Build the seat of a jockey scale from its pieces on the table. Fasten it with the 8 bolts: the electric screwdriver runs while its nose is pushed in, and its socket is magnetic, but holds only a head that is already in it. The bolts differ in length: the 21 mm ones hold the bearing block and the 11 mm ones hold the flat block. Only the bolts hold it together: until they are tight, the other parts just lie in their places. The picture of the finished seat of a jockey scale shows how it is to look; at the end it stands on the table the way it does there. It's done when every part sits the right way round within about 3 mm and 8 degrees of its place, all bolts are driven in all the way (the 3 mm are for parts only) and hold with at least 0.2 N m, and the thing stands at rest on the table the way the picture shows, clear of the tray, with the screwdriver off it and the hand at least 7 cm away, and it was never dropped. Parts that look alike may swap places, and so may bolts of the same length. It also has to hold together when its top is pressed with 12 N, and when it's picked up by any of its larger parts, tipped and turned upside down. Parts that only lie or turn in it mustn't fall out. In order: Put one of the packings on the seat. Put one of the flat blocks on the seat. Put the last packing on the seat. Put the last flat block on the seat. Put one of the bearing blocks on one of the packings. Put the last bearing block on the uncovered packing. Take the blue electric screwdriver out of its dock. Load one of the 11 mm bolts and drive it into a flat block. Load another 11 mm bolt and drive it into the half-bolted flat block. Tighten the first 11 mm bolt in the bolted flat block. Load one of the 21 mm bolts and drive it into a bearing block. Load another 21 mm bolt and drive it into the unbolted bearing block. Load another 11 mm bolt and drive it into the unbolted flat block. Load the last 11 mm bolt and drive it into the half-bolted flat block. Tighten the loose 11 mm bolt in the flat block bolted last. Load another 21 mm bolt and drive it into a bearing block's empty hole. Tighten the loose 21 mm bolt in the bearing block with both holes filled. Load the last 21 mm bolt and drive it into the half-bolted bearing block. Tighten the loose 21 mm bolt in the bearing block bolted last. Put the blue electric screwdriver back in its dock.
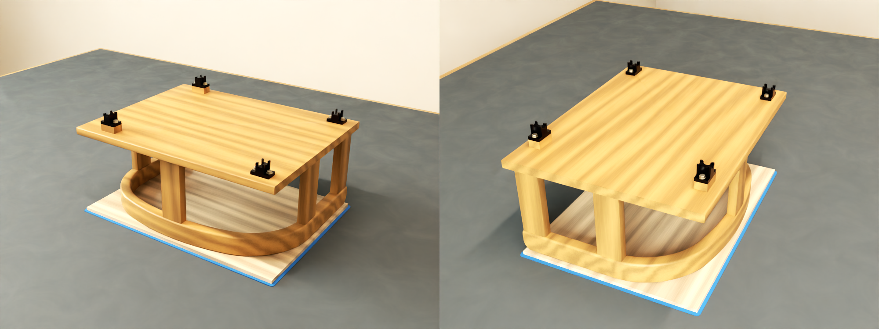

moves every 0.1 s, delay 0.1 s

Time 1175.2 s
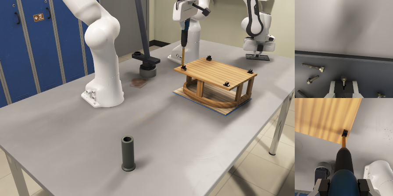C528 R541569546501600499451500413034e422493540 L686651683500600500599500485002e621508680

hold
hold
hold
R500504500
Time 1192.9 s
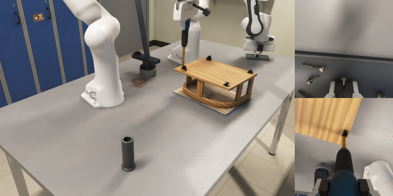C528 R541569546501600498451499413034e423493540 L686651683500600500599500485002e621508680

hold
hold
hold
hold
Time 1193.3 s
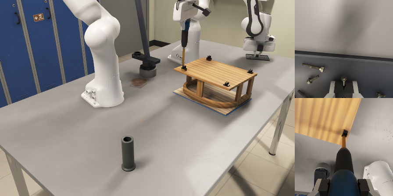C528 R541569546501600498451499413034e423493540 L686651683500600500599500485002e621508680

hold
R500505500
hold
hold
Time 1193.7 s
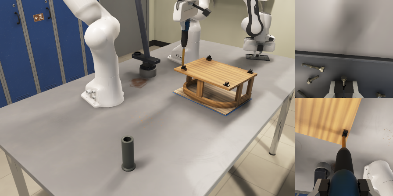C528 R541569546501600499451499413034e423493540 L686651683500600500599500485002e621508680

hold
hold
hold
hold
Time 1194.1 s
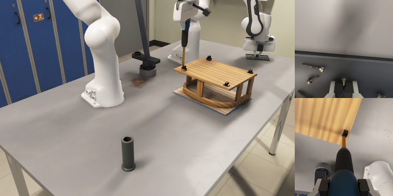C528 R541569546502600499451500413034e423493540 L686651683500600500599500485002e621508680

hold
hold
hold
hold
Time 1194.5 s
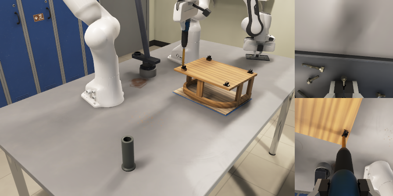C528 R541569546502600499451500413034e423493540 L686651683500600500599500485002e621508680

hold
hold
hold
hold
